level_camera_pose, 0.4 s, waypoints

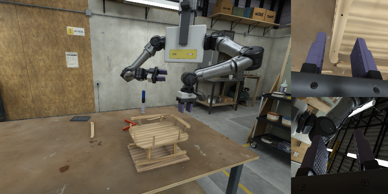R 122 84 879, 92 0 -38, 27 -71 65, 42. L 227 256 723, -2 100 -1, -94 -2 -34, 40. Base. Camera 519, 1 25 97, 100 -3 0
R531521470592500462527429565042 L557564431498600499406498466040 B500500500

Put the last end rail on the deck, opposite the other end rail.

L557563431498600499406498466040
